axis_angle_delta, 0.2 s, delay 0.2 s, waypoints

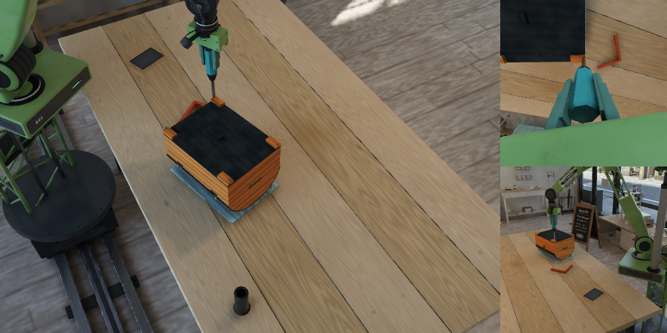R 736 188 341, 0 0 -100, -100 9 0, 32. Base. Camera 1396 -870 1368, -28 57 -77, 90 44 -1

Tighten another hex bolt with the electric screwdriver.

position: 0.0 -0.1 -0.5; rotation: -0.13 0.35 -0.93 0.5; gripper: 0.0
base: 0.0 0.0 0.0
